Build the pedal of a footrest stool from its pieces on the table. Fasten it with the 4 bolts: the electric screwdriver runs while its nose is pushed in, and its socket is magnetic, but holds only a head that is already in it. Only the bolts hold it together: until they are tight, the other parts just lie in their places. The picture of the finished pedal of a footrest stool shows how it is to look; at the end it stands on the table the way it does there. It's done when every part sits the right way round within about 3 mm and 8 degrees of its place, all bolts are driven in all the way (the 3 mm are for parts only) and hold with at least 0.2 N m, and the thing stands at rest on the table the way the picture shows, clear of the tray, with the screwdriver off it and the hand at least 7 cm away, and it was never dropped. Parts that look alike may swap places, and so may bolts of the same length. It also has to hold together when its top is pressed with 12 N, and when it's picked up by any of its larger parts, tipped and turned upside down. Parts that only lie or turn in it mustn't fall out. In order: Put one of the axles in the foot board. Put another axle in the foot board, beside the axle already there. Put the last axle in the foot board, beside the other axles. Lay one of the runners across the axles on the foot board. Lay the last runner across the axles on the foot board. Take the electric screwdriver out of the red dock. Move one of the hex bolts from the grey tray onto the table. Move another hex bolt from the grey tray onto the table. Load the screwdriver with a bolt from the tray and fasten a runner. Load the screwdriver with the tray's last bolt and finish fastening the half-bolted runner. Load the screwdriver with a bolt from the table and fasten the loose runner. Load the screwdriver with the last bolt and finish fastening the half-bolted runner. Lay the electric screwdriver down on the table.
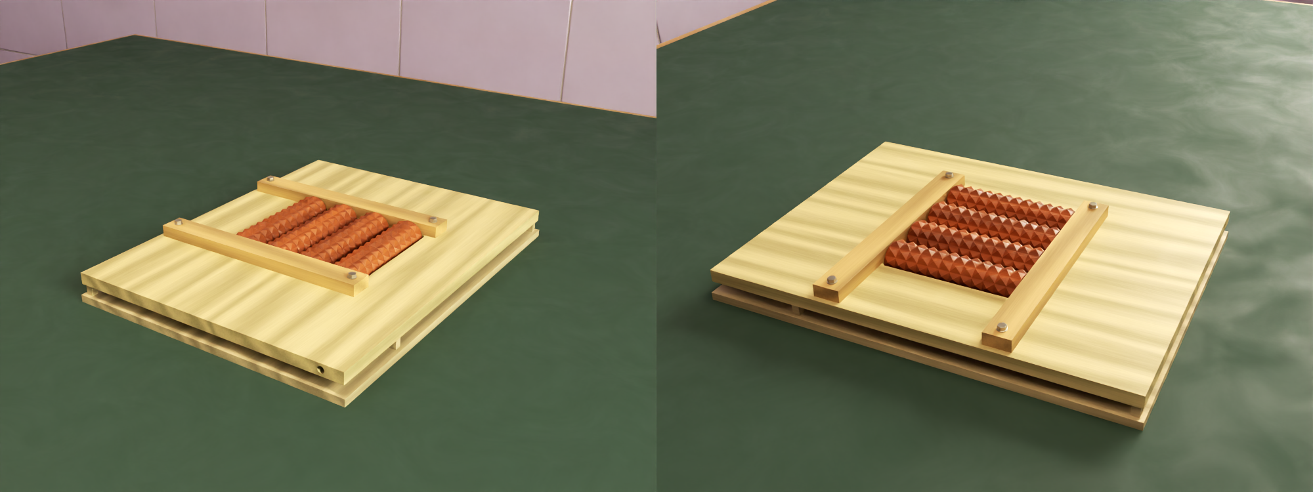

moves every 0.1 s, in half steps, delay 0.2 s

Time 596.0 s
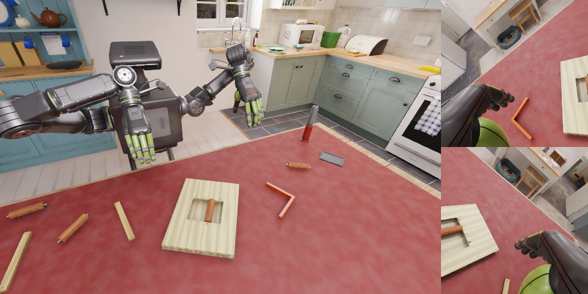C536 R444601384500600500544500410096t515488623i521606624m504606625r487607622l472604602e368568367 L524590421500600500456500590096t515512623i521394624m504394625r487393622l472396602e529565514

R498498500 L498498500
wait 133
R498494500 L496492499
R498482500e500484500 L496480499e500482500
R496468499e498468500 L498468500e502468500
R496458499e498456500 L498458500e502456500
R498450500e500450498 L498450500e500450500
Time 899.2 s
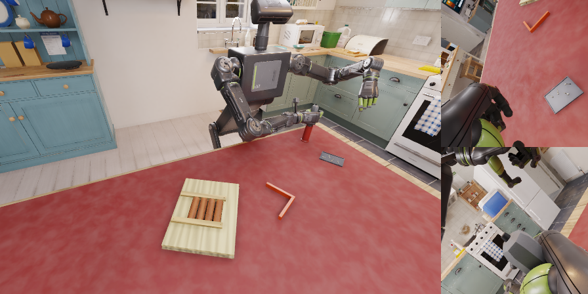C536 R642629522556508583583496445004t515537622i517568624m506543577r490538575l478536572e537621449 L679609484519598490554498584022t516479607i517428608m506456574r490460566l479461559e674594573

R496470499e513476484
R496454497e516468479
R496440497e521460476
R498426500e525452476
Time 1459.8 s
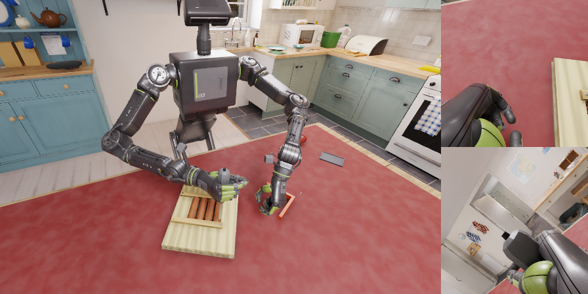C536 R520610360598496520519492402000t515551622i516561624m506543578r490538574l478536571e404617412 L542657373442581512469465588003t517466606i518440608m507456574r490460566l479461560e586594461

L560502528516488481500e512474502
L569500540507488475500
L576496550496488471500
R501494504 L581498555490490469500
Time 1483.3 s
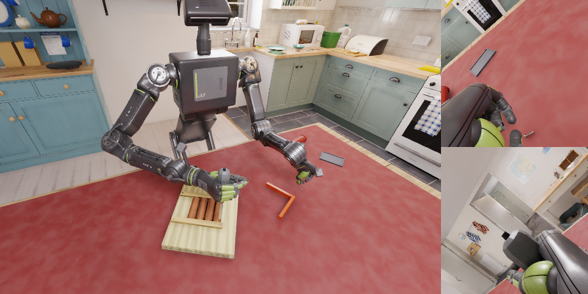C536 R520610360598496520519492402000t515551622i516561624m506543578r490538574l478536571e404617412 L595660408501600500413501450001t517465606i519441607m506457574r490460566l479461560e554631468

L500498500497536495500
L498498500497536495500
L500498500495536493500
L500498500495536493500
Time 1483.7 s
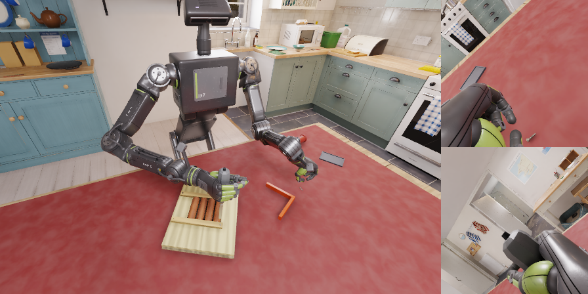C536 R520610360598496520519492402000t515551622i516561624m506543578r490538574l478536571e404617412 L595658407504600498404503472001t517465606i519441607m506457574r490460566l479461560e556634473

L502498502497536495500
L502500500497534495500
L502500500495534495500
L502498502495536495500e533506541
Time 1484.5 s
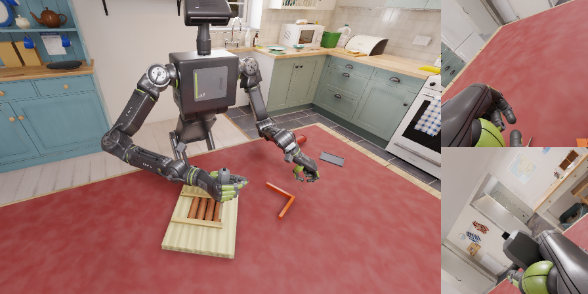C536 R520610360598496520519492402000t515551622i516561624m506543578r490538574l478536571e404617412 L596658407510599490404512526001t517465606i519441607m506457574r490460566l479461560e564640491

L500500500497534495500
L502498500497536493500e533492537
L502498500495536493500
L502498502495536495500
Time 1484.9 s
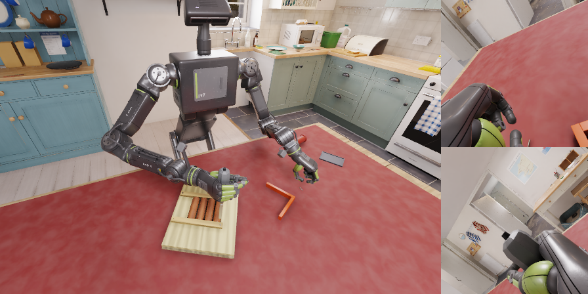C536 R520610360598496520519492402000t515551622i516561624m506543578r490538574l478536571e404617412 L595658406510598484415517550001t517465606i519441607m506457574r490460566l479461560e569640499

L502496502497536495500
L502498500497536495500
L502498500497534495500
L502498500499534496500
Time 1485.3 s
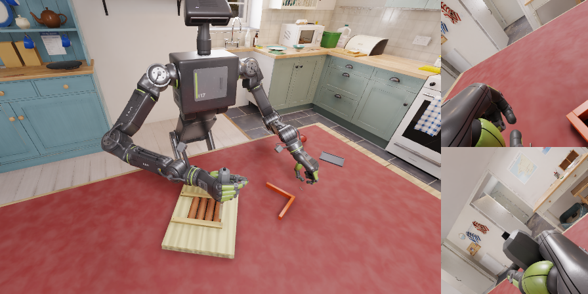C536 R520610360598496520519492402000t515551622i516561624m506543578r490538574l478536571e404617412 L596658405510597479433522571001t517465606i519441607m506457574r490460566l479461560e576638507

L502500500500536498500
L502500500500536498500
L502498500503536496500
L502500502505536497500
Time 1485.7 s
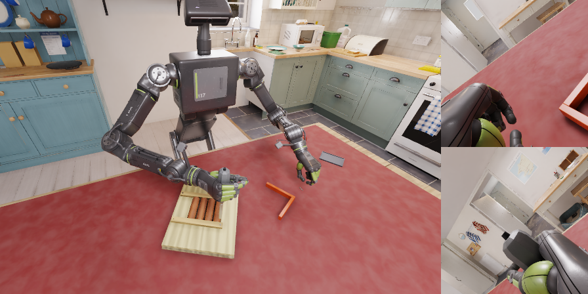C536 R520610360598496520519492402000t515551622i516561624m506543578r490538574l478536571e404617412 L596658405507597476455524586001t517465606i519441607m506457574r490460566l479461560e584633513

L502498502507536497500
L502498502507536497500
L502498502505536497500
L502498502504534499500
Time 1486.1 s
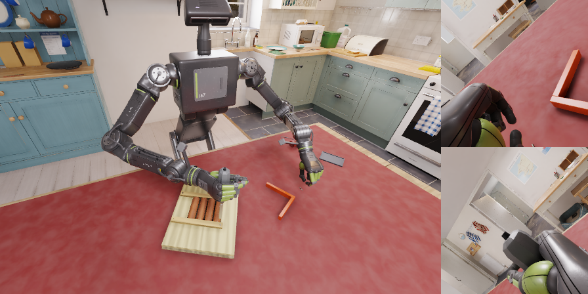C536 R521610360598496520519492402000t515551622i516561624m506543578r490538574l478536571e404617412 L596659405503598479481522596001t517465606i519441607m506457574r490460566l479461560e592625514

L502498502506536499500
L500498502507536497500
L500498502507536497500
L500498502507536497500
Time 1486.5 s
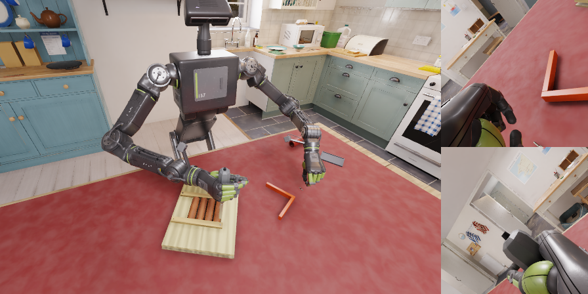C536 R521610360598496520519492402000t515551622i516561624m506543578r490538574l478536571e404617412 L597659405500598483508517598001t517465606i519441607m506457574r490460566l479461560e598618512

L500498500505536497500
L500498500505536497500
L500498502507536497500
L500498502507536497500
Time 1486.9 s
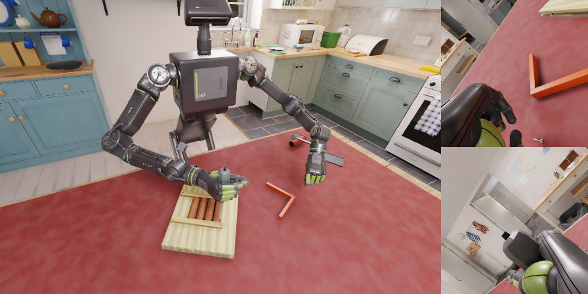C536 R521610360598496520519492402000t515551622i516561624m506543578r490538574l478536571e404617412 L597659405498599487535512593001t517465606i519441607m506457574r490460566l479461560e600615507

L500498500507536497500
L500498500505536497500
L500498500505536495500
L500498502507534495500
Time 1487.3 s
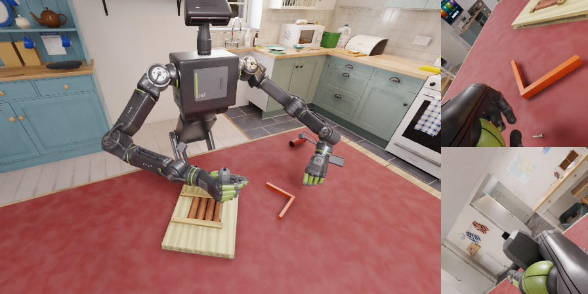C536 R521610360598496520519492402000t515551622i516561624m506543578r490538574l478536571e404617412 L597660405498600493559507580001t517465606i519441607m506457574r490460566l479461560e599613499

L500500502507532497500
L500506502504530499500
L502514502504522499500
L502518502503514496500
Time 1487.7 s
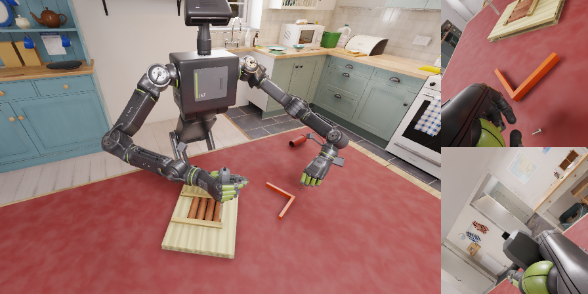C536 R521610360598496520519492402000t515551622i516561624m506543578r490538574l478536571e404617412 L598660405499600498578502562001t517465606i519441607m506457574r490460566l479461560e598611490

L500518502500508498500
L497516504
hold
hold
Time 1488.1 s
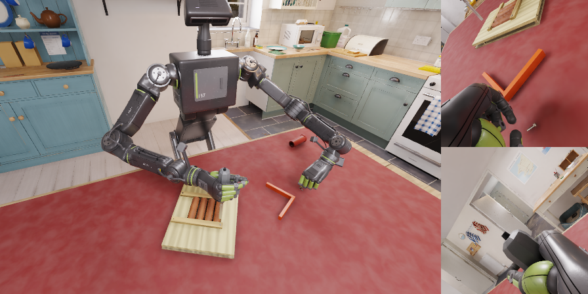C536 R521610360598496520519492402000t515551622i516561624m506543578r490538574l478536571e404617412 L598664405500600500586500552001t517465606i519441607m506457574r490460566l479461560e596610485

L500498502
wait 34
L497500504
L497504504500498500500
L497506505
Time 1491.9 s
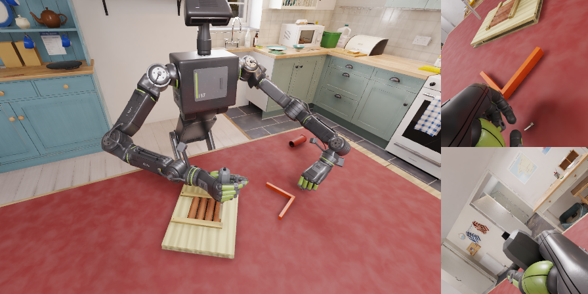C536 R521610360598496520519492402000t515551622i516561624m506543578r490538574l478536571e404617412 L598665405500600500586500552001t517465606i519441607m506457574r490460566l479461560e596611485

L495506505500498500500
L495506505500498500500
L497506505500498500500
L497508505500498500500
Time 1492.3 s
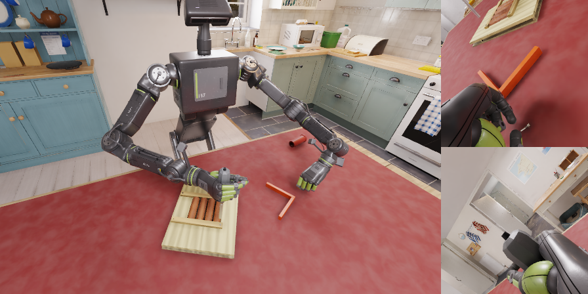C536 R521610360598496520519492402000t515551622i516561624m506543578r490538574l478536571e404617412 L597667406500600500585500553001t517465606i519441607m506457574r490460566l479461560e596612486

L497508504500498500500
L497508504500498500500
L497508504
L498504502
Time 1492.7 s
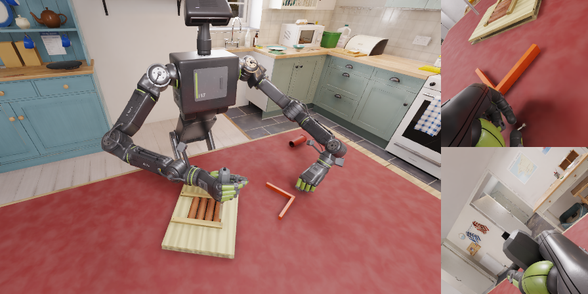C536 R521610360598496520519492402000t515551622i516561624m506543578r490538574l478536571e404617412 L597669406500600500584500554001t517465606i519441607m506457574r490460566l479461560e595613487

L498502502
hold
hold
hold
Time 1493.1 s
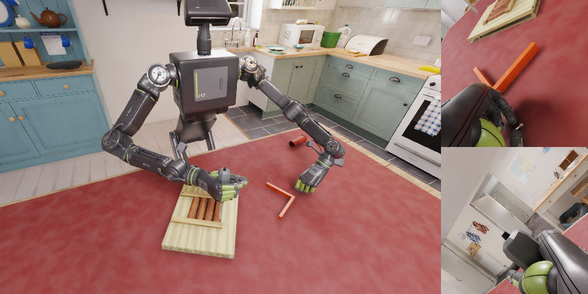C536 R521610360598496520519492402000t515551622i516561624m506543578r490538574l478536571e404617412 L596671407500600500584500554001t517465606i519441607m506457574r490460566l479461560e595613487

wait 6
L500498502
hold
L500500502
hold
L498500502
L498500502
hold
L500500502t500498500i500502500
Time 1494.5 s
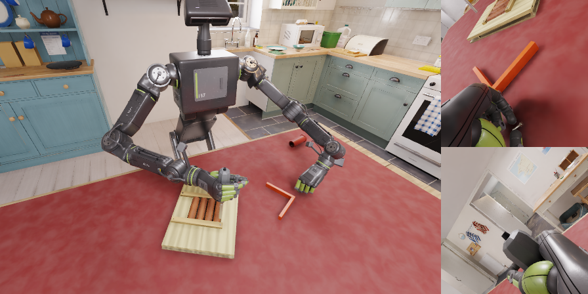C536 R521610360598496520519492402000t515551622i516561624m506543578r490538574l478536571e404617412 L596671407500600500584500554001t517465606i519441607m506457574r490460566l479461560e595614487

Lt500498499r500499499l500500499
L500500502t500496498i500504498m500500497r500500497l500500498
Lt500496498i500504498l501500497
Lm500500497r500500497
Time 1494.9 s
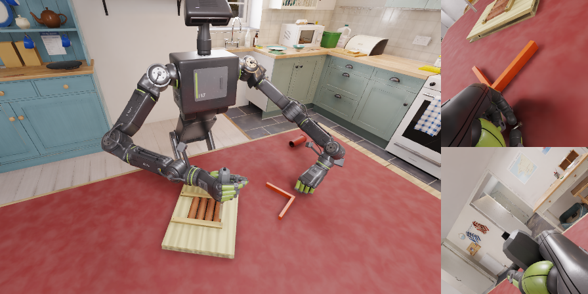C536 R521610360598496520519492402000t515551622i516561624m506543578r490538574l478536571e404617412 L596672407500600500584500554000t518464606i519442608m506457574r490460566l479461560e594614486

L498500502m500500497r500500497l501499497
Li500501500m500500497r500500497
Lt500498500i500502500m500500497r500500497l500500498
L500500502m500500497r500500497l500500498
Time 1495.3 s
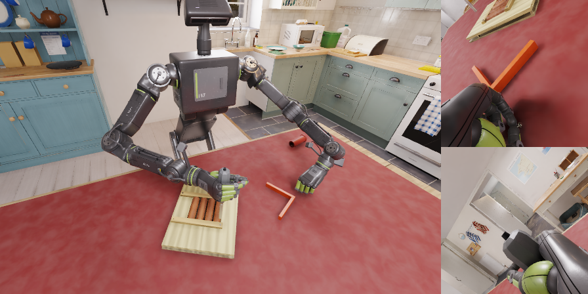C536 R521610360598496520519492402000t515551622i516561624m506543578r490538574l478536571e404617412 L596672407500600500584500554000t518460604i519445606m506457571r490460563l479461557e594614486

Lm500500497l500500498
Lt501497499m500500497r500499497l500499498
Li501502500l500499498
L499500504m500499498
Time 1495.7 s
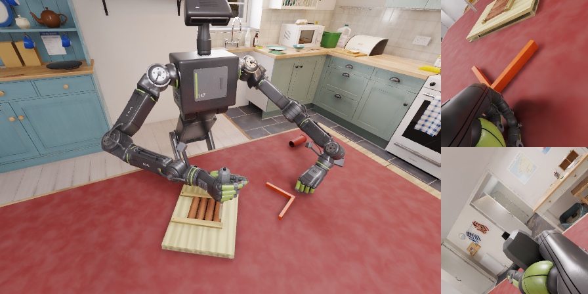C536 R520610360598496520519492402000t515551622i516561624m506543578r490538574l478536571e404617412 L596672406500600500584500554000t517460605i519446606m506457566r490460559l479460553e594614486

Li500503499r500499499l500499499
L499500504t500497499
Lm500499499r500498499
hold
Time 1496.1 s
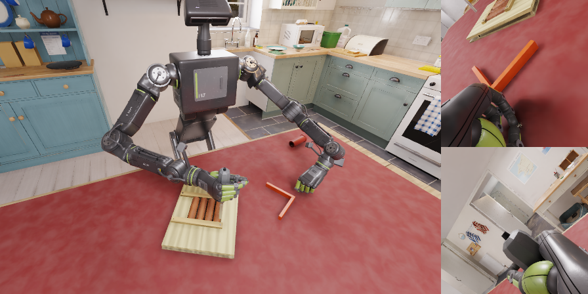C536 R521610360598496520519492402000t515551622i516561624m506543578r490538574l478536571e404617412 L596672406500600500584500554000t518460605i520446607m506456564r490459557l478459551e594614486

hold
hold
Le471530490
hold
Lt500496498
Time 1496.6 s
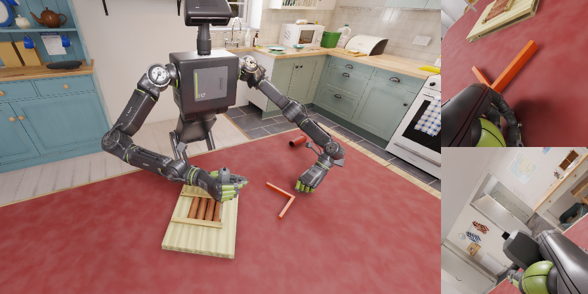C536 R521610360598496520519492402000t515551622i516561624m506543578r490538574l478536571e404617412 L596672407500600500584500554000t518460605i519446607m506455563r490458556l478459551e594614486

hold
hold
hold
hold
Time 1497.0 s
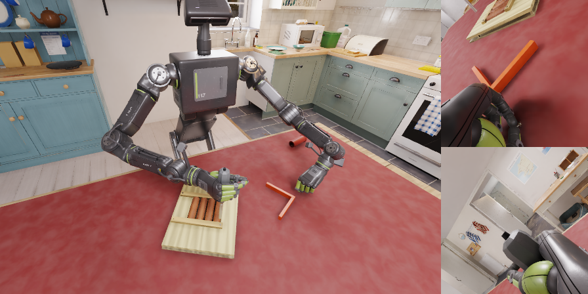C536 R520610360598496520519492402000t515551622i516561624m506543578r490538574l478536571e404617412 L596672407500600500584500554000t518460605i519446607m506455563r490458556l478459551e591618485

hold
hold
hold
hold
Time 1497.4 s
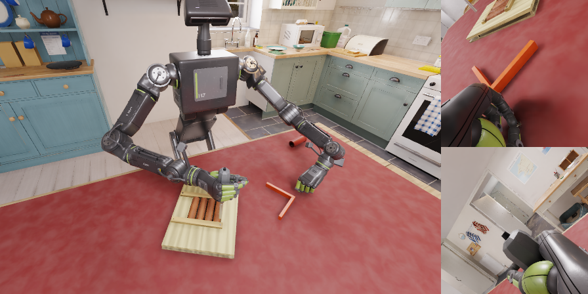C536 R521610360598496520519492402000t515551622i516561624m506543578r490538574l478536571e404617412 L596672407500600500584500554000t517459605i519446607m506455563r490458556l478459551e591618485

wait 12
Lt501496498i501504499r499499500
L500496502t501494497i501506498
L500490502
L500482502t501493496i501506497
L500478502
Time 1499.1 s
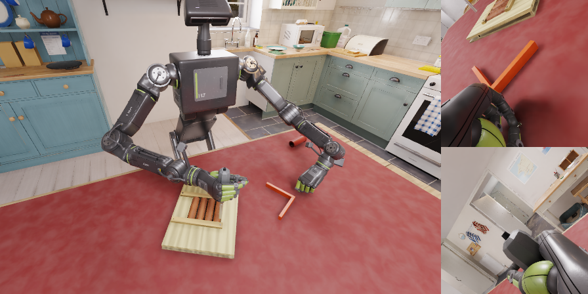C536 R521610360598496520519492402000t515551622i516561624m506543578r490538574l478536571e404617412 L596672407500600500584500554000t518459605i519446607m506455563r490457556l478459551e591618485

L499474504
L499474504
L500480502
L498486500
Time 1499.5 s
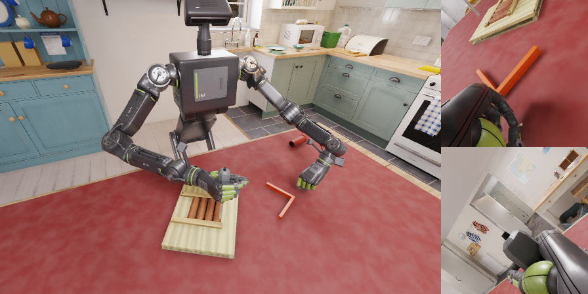C536 R521610360598496520519492402000t515551622i516561624m506543578r490538574l478536571e404617412 L596667407500600500584500554000t518459605i519447607m506455563r490457556l478459551e592617486

L500492500
hold
hold
hold
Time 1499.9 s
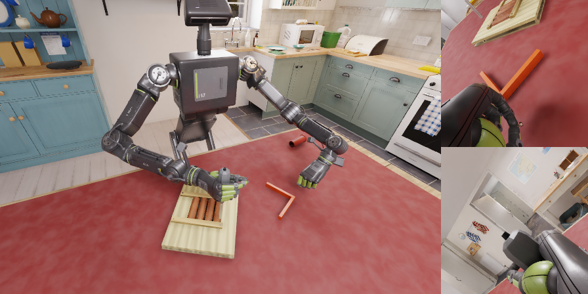C536 R521610360598496520519492402000t515551622i516561624m506543578r490538574l478536571e404617412 L596665406500600500584500554000t518459605i519447607m506455563r490457556l478459551e593616486

Li501506497
hold
hold
hold
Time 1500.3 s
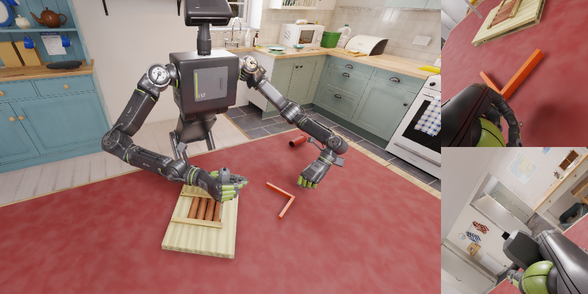C536 R521610360598496520519492402000t515551622i516561624m506543578r490538574l478536571e404617412 L597665406500600500584500554000t518459605i519447607m506455563r490457556l478459551e593616486

L498496502
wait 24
Lt501493497
hold
hold
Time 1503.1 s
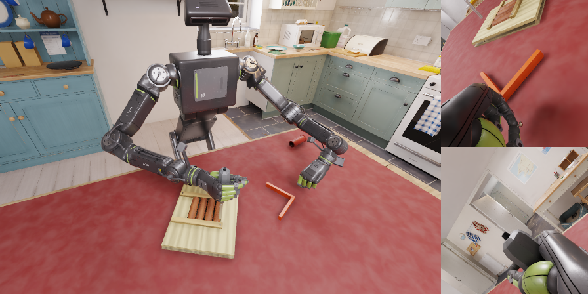C536 R521610360598496520519492402000t515551622i516561624m506543578r490538574l478536571e404617412 L596665406500600500584500554000t518459605i519448607m506455563r490457556l478459551e593616486

Li501506496
hold
hold
hold
hold
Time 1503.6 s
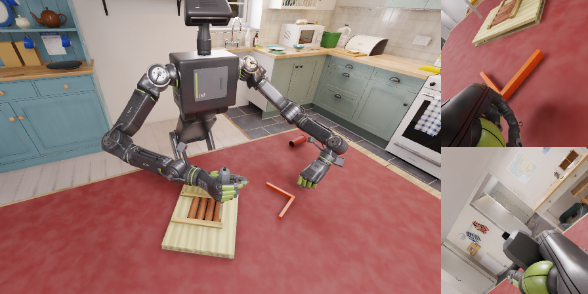C536 R521610360598496520519492402000t515551622i516561624m506543578r490538574l478536571e404617412 L596665406500600500584500554000t518458606i519447607m506455563r490457556l478459551e593616486

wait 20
R503496507498500500500 L500494502
R512492523500498492500 L498480502500498500500
R518486540500494482500 L496468501502496502500
R526484554499492475500 L490466498502492509500
R533482562500492471500 L485470495503488515500
